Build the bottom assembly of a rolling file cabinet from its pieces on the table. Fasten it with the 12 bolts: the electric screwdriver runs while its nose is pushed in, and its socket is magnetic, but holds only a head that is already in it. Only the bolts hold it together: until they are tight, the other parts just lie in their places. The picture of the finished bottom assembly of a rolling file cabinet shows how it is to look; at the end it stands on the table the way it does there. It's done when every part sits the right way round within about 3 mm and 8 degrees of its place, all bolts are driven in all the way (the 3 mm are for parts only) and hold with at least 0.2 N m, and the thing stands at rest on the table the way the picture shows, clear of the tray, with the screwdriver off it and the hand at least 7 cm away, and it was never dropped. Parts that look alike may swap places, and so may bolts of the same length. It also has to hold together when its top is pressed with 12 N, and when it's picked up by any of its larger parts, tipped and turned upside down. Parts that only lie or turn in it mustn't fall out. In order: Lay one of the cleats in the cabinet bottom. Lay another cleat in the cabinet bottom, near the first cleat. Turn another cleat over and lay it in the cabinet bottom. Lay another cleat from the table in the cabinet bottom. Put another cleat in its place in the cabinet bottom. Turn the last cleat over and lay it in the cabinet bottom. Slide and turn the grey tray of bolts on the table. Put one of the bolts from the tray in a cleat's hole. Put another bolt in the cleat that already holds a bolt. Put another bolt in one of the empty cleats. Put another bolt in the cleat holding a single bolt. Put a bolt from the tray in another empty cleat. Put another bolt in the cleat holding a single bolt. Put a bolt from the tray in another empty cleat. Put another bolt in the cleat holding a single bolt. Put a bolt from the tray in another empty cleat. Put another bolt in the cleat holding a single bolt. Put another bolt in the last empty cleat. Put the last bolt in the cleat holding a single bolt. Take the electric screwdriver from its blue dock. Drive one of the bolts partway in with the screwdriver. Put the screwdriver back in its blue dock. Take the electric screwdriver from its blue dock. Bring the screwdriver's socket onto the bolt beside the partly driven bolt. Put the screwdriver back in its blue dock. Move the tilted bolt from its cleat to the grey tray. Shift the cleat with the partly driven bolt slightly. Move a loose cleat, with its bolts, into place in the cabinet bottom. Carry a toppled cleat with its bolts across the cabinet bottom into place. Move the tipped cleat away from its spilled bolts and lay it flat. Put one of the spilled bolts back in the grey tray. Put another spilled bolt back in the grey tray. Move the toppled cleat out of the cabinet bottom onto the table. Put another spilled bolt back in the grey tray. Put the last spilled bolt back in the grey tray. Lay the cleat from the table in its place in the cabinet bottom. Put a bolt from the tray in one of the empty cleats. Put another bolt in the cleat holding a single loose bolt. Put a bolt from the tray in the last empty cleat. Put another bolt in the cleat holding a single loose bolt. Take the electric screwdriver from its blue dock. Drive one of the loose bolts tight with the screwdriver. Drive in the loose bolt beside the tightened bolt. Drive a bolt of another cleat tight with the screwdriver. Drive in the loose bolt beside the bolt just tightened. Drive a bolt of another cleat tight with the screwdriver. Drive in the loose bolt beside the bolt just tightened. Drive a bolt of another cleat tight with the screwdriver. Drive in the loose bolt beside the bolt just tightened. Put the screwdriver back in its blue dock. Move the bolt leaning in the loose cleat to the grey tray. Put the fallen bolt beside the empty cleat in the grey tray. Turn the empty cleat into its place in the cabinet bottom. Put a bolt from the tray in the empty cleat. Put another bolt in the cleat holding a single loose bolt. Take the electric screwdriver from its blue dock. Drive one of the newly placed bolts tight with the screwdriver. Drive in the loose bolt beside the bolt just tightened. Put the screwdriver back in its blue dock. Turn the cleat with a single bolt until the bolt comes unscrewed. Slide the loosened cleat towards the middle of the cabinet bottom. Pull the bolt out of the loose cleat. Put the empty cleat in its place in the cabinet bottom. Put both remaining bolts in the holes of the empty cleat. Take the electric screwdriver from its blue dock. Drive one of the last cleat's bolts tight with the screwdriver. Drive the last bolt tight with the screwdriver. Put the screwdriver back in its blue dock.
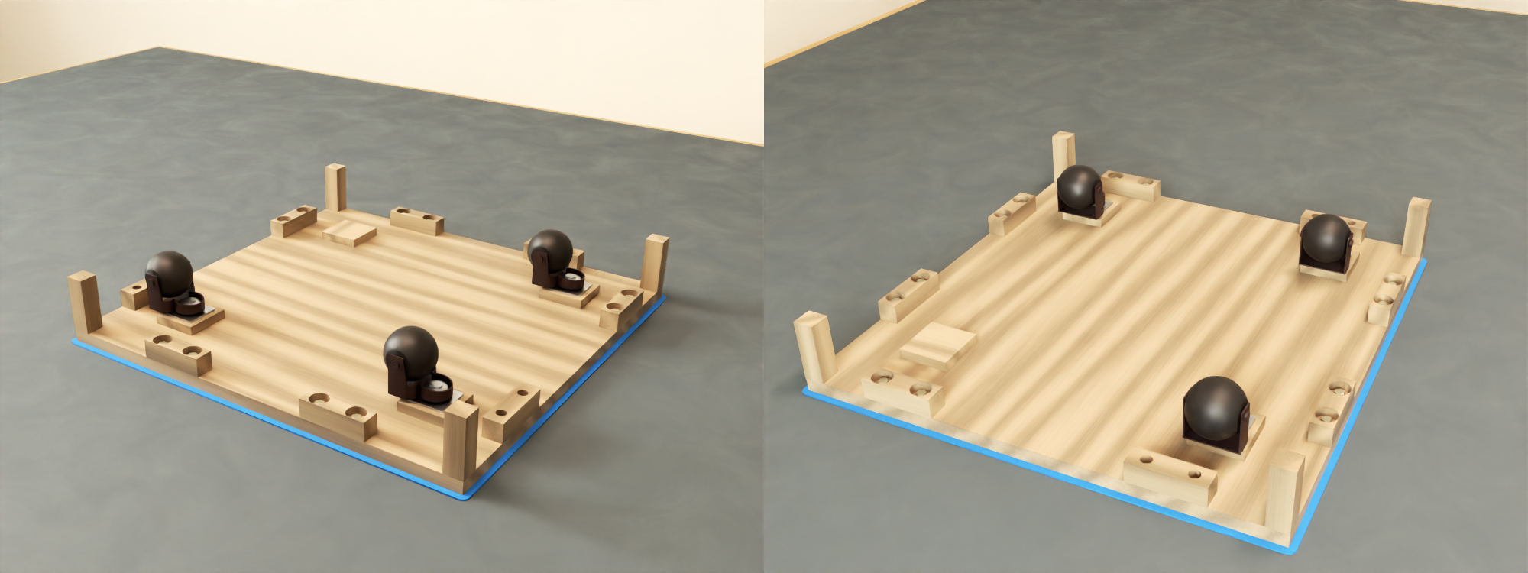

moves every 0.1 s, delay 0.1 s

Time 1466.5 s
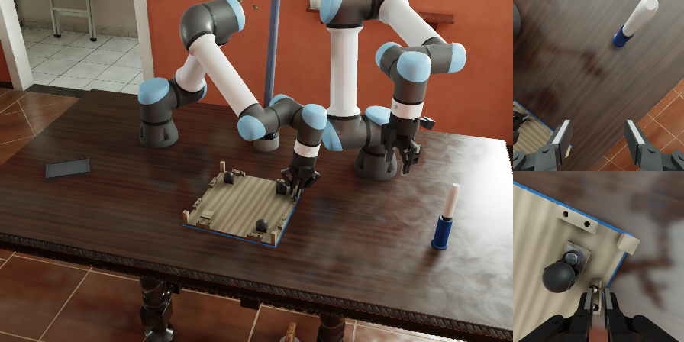C534 R533758599484599499599516507012 L595697547500600501542501409062

hold
hold
hold
hold
hold
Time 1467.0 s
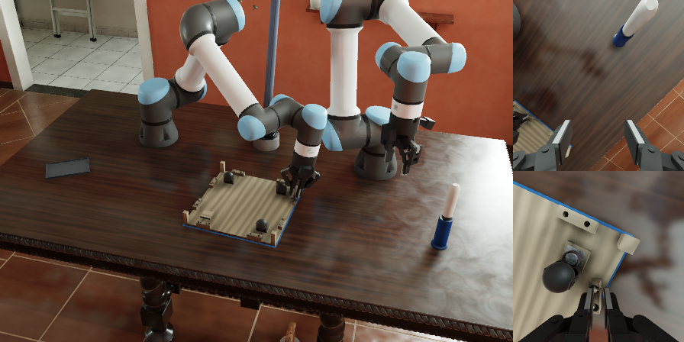C534 R533758599484599498598516507012 L595697547500600501542501409062

hold
hold
hold
hold
hold
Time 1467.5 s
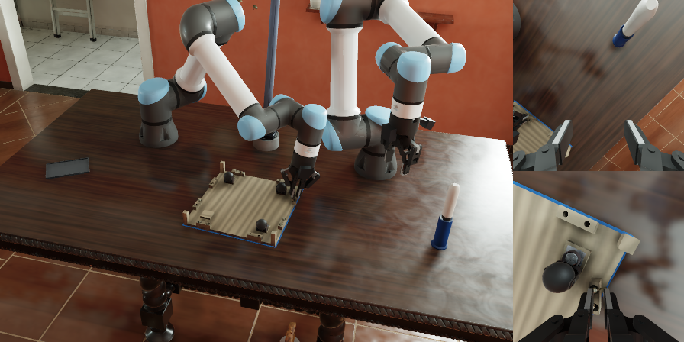C534 R533758599484599498599516507012 L595697547500600501542501409062

hold
hold
hold
R500500500500500499512
R500499500
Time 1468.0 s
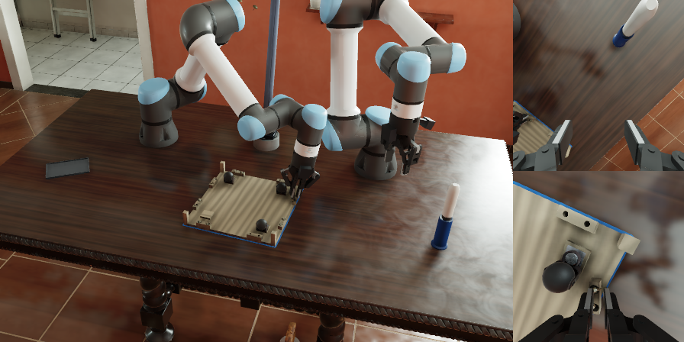C534 R534758599485599498599515507025 L595697547500600501542501409062

hold
R500499500
hold
hold
hold
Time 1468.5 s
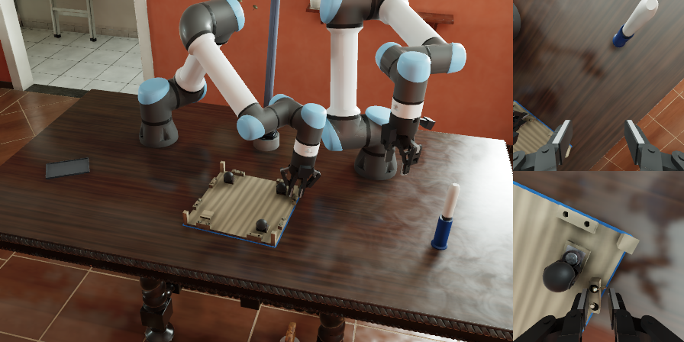C534 R534758599485599498599515507024 L595697547500600501542501409062

hold
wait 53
R500500500500500499503
R499500500500500498500
R499499500500500495500
R498498500501500491500
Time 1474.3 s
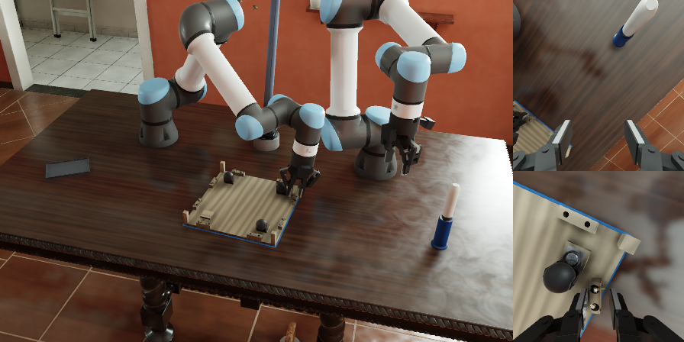C534 R533758599489599498599511507027 L595697547500600501542501409062

R498498501501500490500
R499499501501500492500
hold
R499500500500501498500
hold
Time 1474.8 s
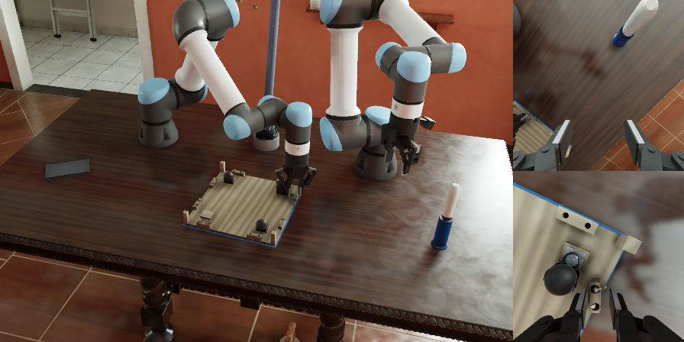C534 R533757600500600499600500507027 L595697547500600501542501409062

R500500500500500500500
hold
R500500500
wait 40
R500501500
R500503500
R500505501
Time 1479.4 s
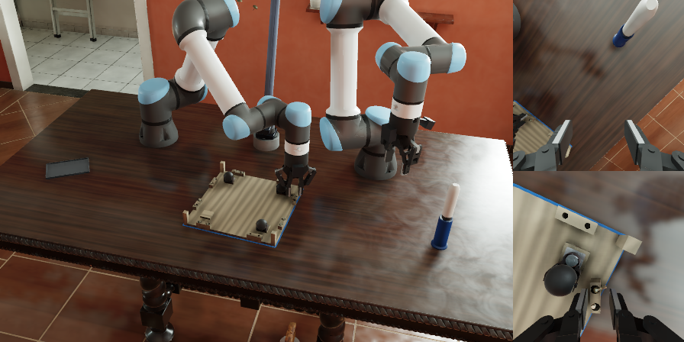C534 R533757600500600499600500507027 L595697547500600501542501409062

R500506501
R500506500
R500506500
R499505500
hold
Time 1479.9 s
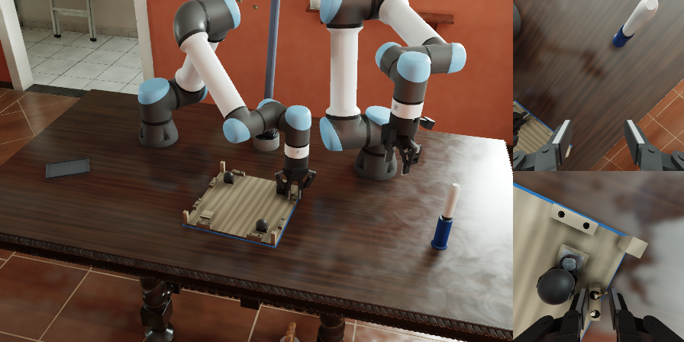C534 R533761600500600499600500507027 L595697547500600501542501409062

hold
hold
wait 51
R500500500500500500495
hold
R500500500
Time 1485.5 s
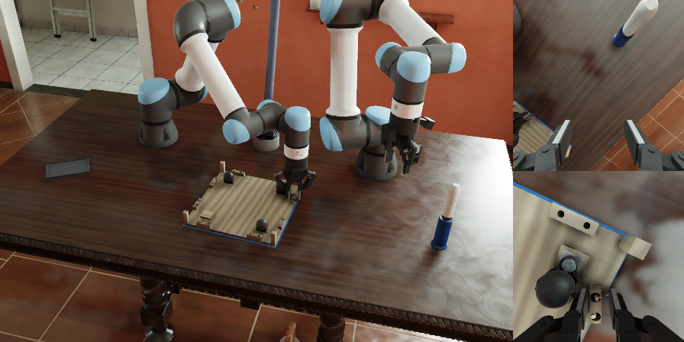C534 R533761600500600499600500507022 L595697547500600501542501409062

hold
R500500500500500500496
hold
R499501500
hold
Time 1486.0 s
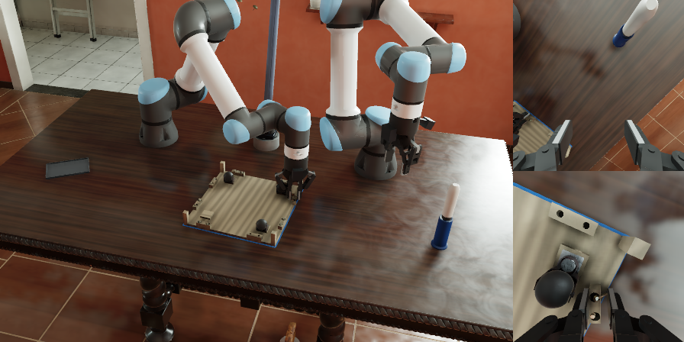C534 R533761600500600499600500507021 L595697547500600501542501409062

hold
hold
hold
hold
hold
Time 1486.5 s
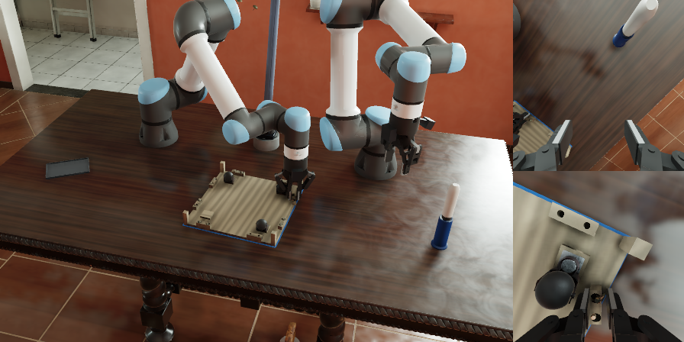C534 R532761600500600500600500507019 L595697547500600501542501409062

hold
hold
hold
hold
hold
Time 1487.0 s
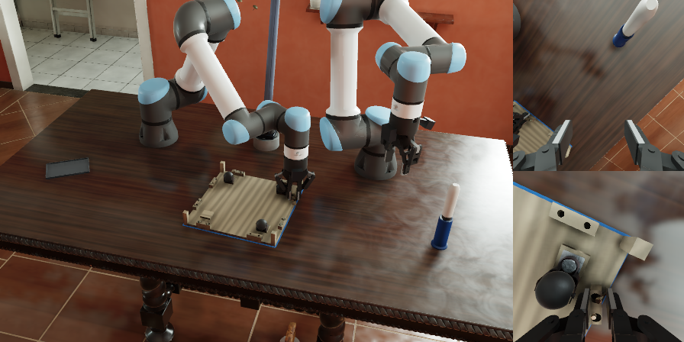C534 R532761600500600499600500507019 L595697547500600501542501409062

hold
hold
hold
hold
hold
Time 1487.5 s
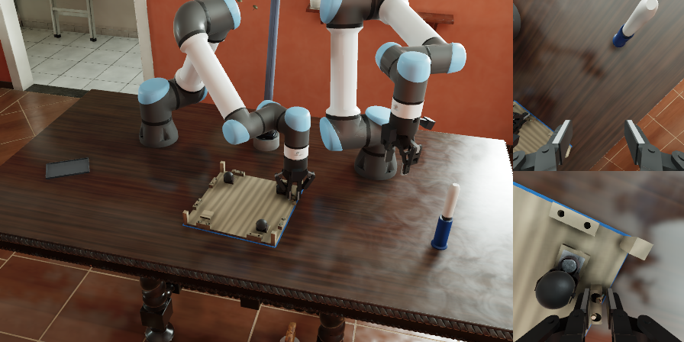C534 R532761600500600499600500507018 L595697547500600501542501409062

hold
hold
hold
hold
hold
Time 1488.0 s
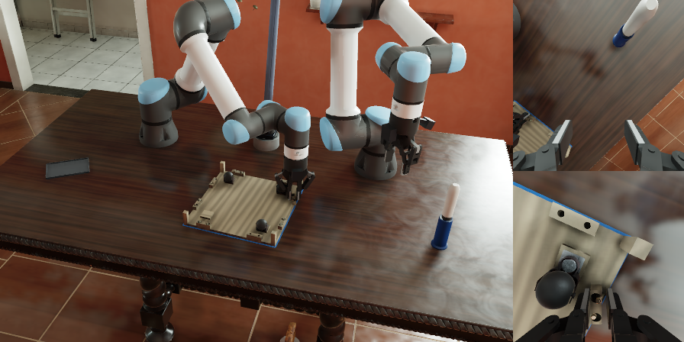C534 R532761600500600499600500507018 L595697547500600501542501409062

hold
hold
hold
hold
hold
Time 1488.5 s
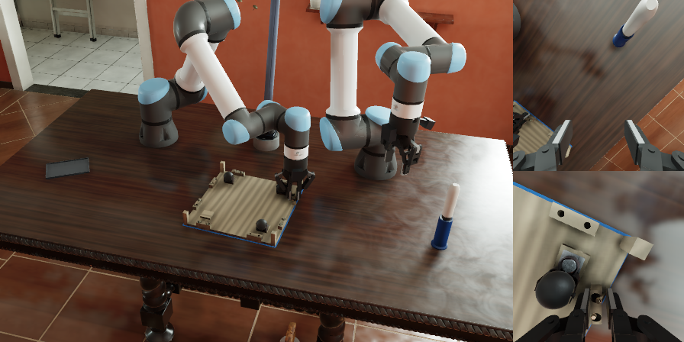C534 R532761600500600499600500507019 L595697547500600501542501409062

hold
hold
hold
hold
hold
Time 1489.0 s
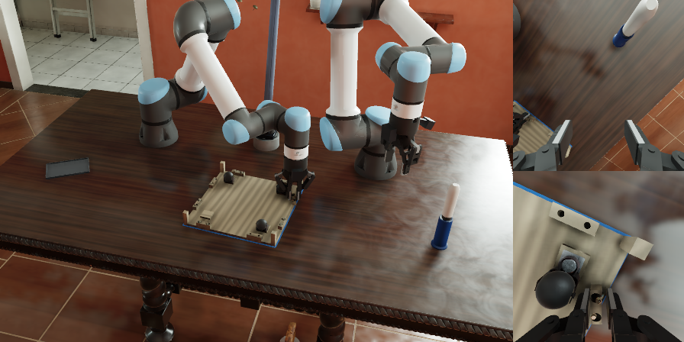C534 R532761600500600499600500507018 L595697547500600501542501409062

hold
hold
hold
hold
hold
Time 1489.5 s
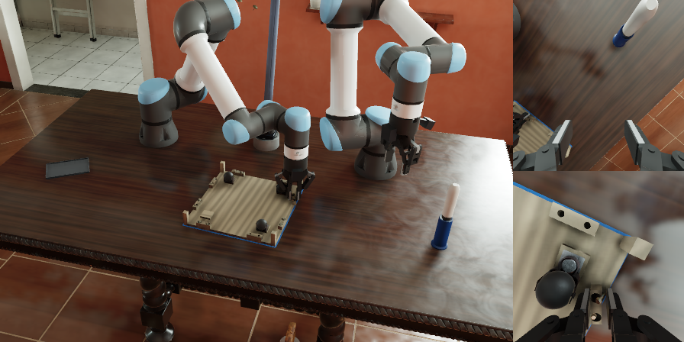C534 R532761600500600499600500507018 L595697547500600501542501409062

hold
hold
hold
hold
hold
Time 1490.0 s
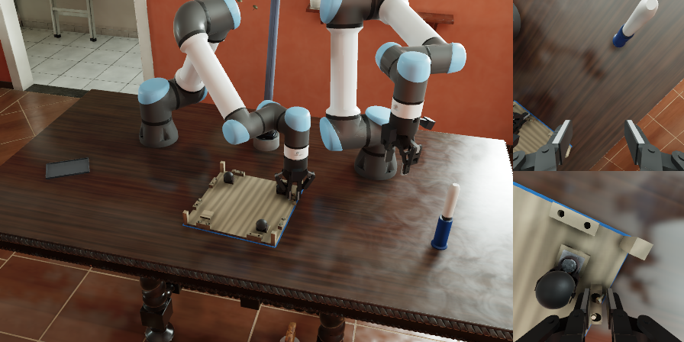C534 R532761600500600499600500507018 L595697547500600501542501409062

hold
hold
hold
hold
hold
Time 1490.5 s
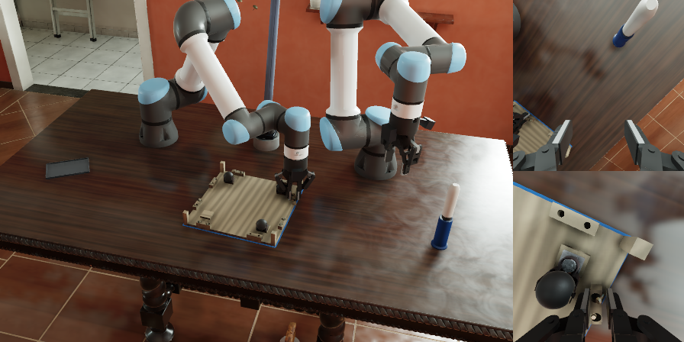C534 R532761600500600499600500507018 L595697547500600501542501409062

hold
hold
hold
hold
hold
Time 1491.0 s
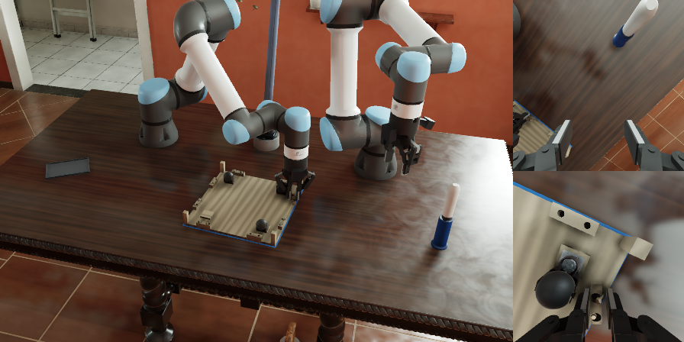C534 R532761600500600499600500507018 L595697547500600501542501409062

hold
hold
hold
hold
hold
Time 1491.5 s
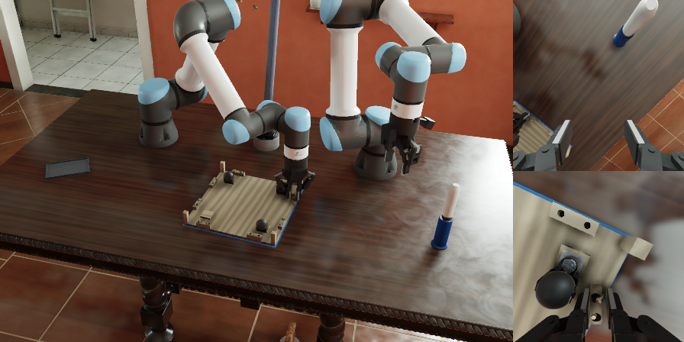C534 R532761600500600499600500507018 L595697547500600501542501409062

hold
R500500500500500500495
hold
R500500499
R500500499500500500506
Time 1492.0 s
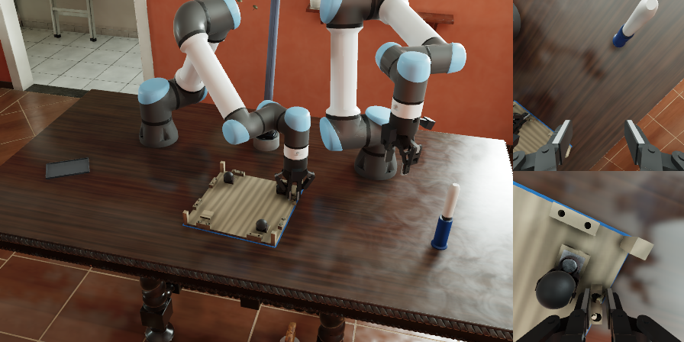C534 R532761600500600499600500507017 L595697547500600501542501409062

hold
hold
hold
hold
hold
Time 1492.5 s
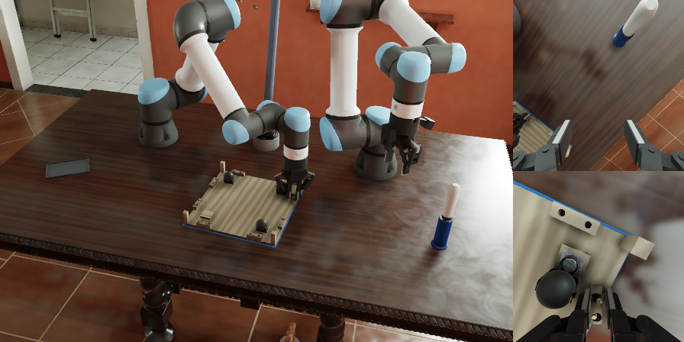C534 R532761600500600500600500507017 L595697547500600501542501409062

hold
hold
hold
R502499501500500500514
hold
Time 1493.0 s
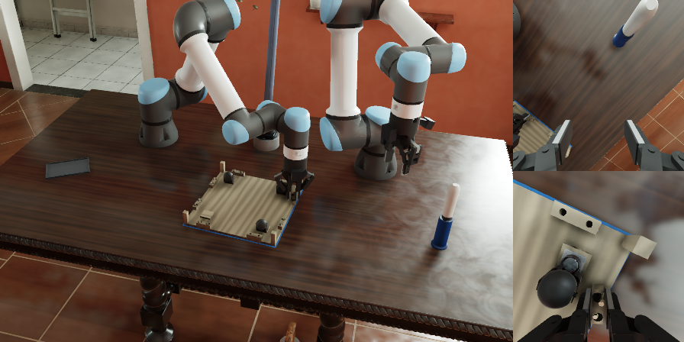C534 R532761600500600499600500507014 L595697547500600501542501409062

hold
R499500500501500500485
hold
hold
hold
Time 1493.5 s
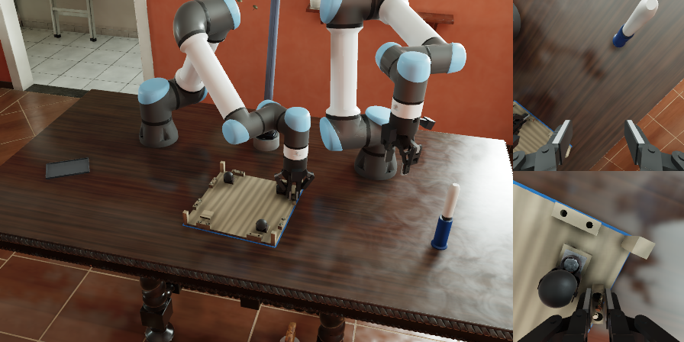C534 R532761600500600500600500507015 L595697547500600501542501409062

hold
hold
hold
hold
hold
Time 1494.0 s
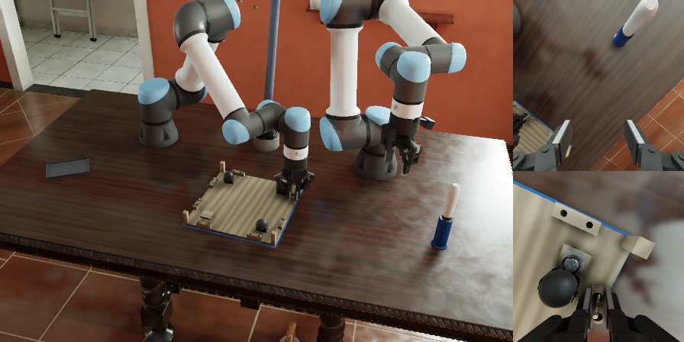C534 R532761600500600500600500507014 L595697547500600501542501409062

hold
hold
hold
hold
hold
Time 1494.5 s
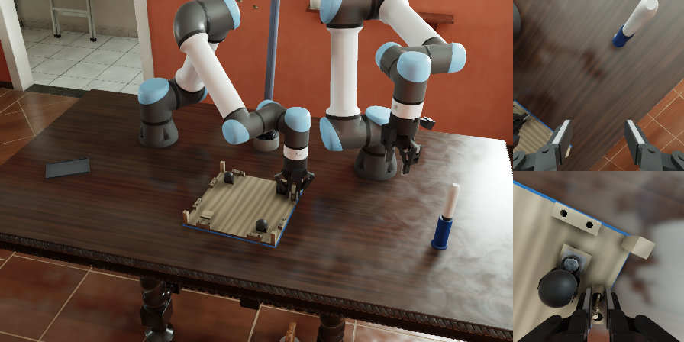C534 R532761600500600500600500507015 L595697547500600501542501409062

hold
hold
hold
hold
hold
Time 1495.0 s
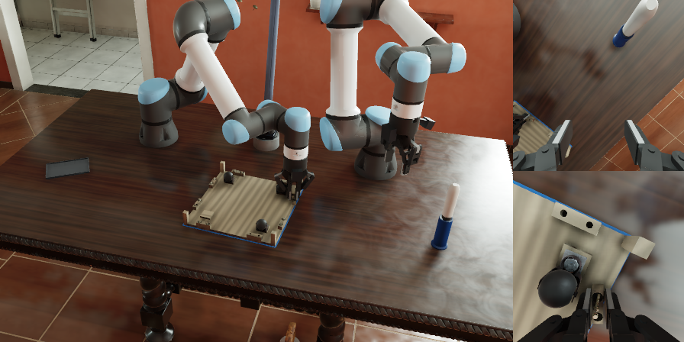C534 R532761600500600500600500507014 L595697547500600501542501409062

hold
hold
hold
hold
hold
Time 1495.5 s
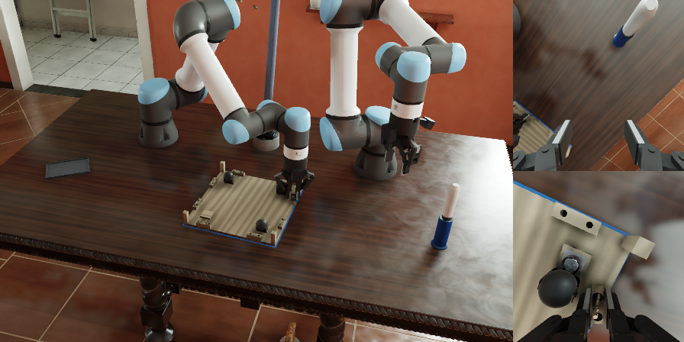C534 R532761600500600500600500507014 L595697547500600501542501409062

hold
hold
hold
hold
hold
hold
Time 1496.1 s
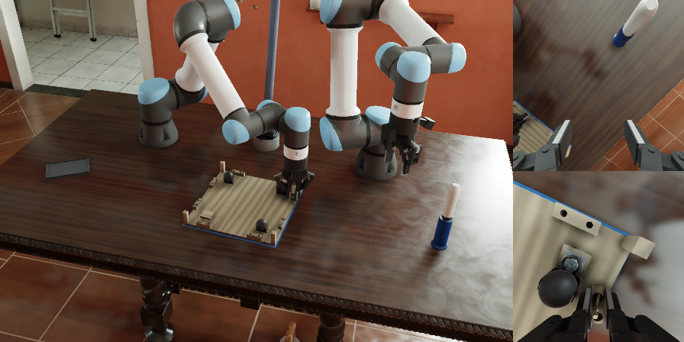C534 R532761600500600500600500507015 L595697547500600501542501409062

hold
hold
hold
hold
hold
hold
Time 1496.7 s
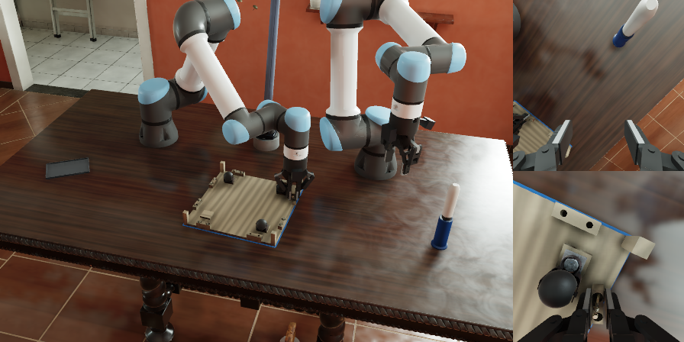C534 R532761600500600500600500507014 L595697547500600501542501409062

hold
hold
hold
hold
hold
hold
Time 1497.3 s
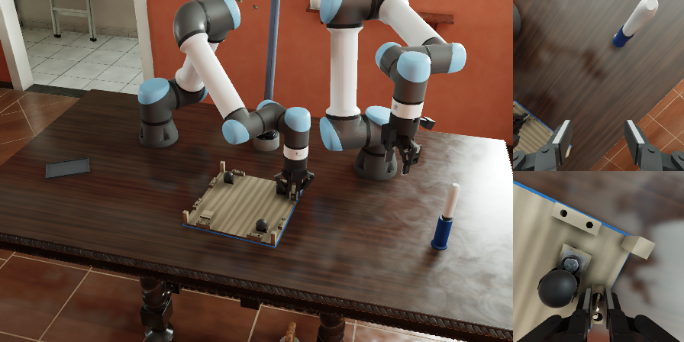C534 R532761600500600500600500507014 L595697547500600501542501409062

hold
hold
hold
hold
hold
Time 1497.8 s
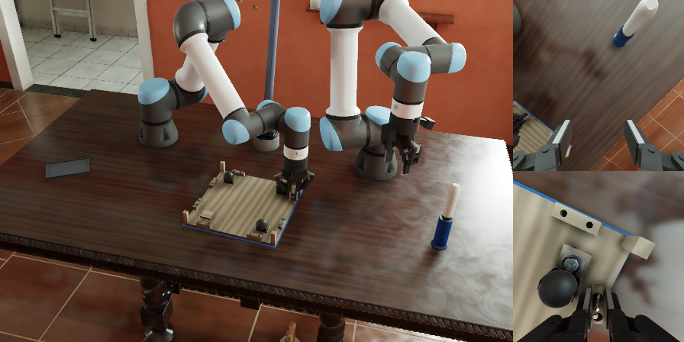C534 R532761600500600500600500507014 L595697547500600501542501409062

hold
hold
hold
hold
hold
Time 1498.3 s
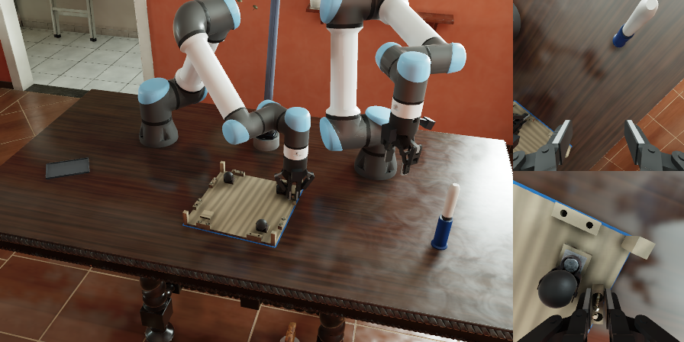C534 R532761600500600500600500507015 L595697547500600501542501409062

hold
hold
hold
hold
hold
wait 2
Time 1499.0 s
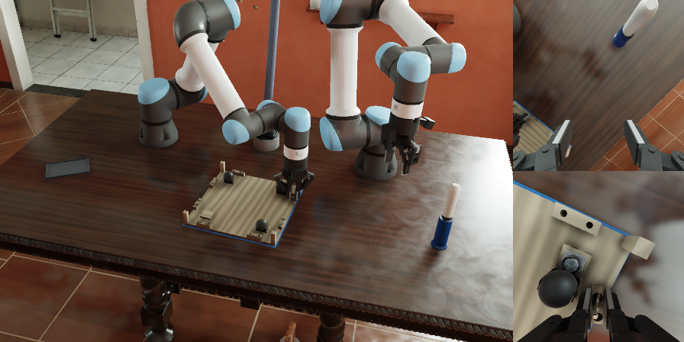C534 R532761600500600500600500507014 L595697547500600501542501409062

hold
hold
hold
hold
hold
hold
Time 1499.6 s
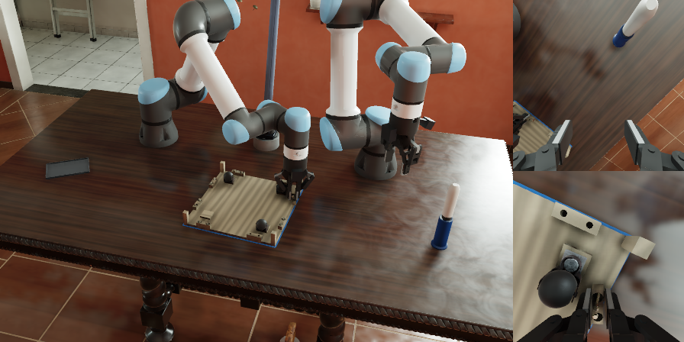C534 R532761600500600500600500507014 L595697547500600501542501409062

hold
hold
hold
hold
hold
hold
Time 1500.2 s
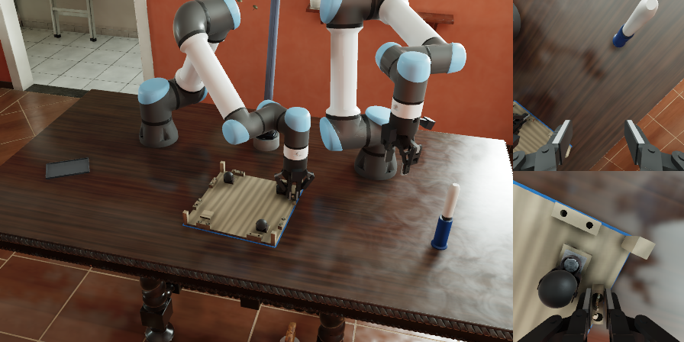C534 R532761600500600500600500507014 L595697547500600501542501409062

hold
hold
hold
hold
hold
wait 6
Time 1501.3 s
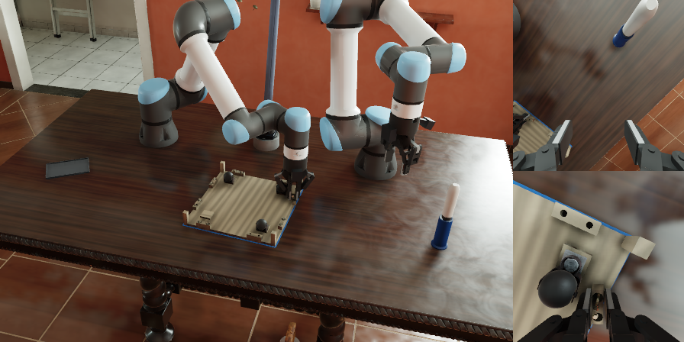C534 R532761600500600500600500507014 L595697547500600501542501409062

hold
hold
hold
hold
hold
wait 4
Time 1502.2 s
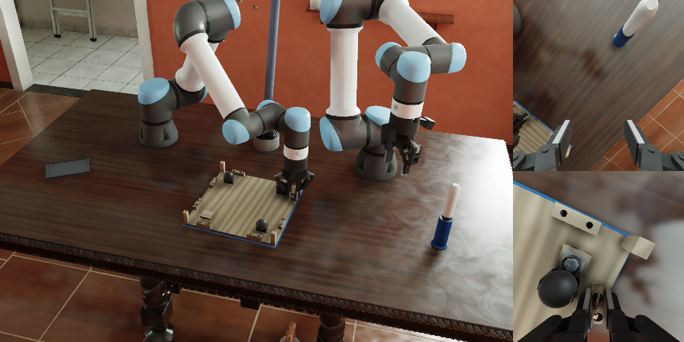C534 R532761600500600500600500507014 L595697547500600501542501409062

hold
hold
hold
hold
hold
hold
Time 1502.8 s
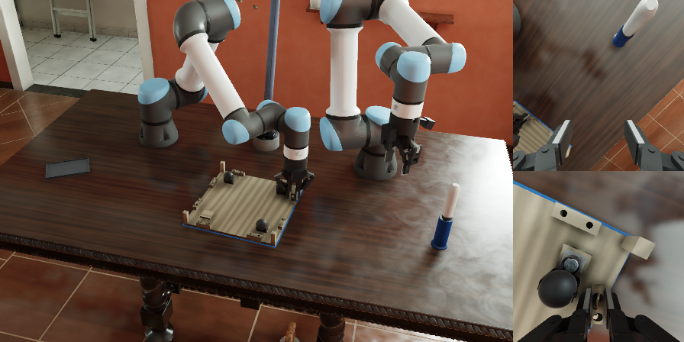C534 R532761600500600500600500507014 L595697547500600501542501409062

hold
hold
hold
hold
hold
hold
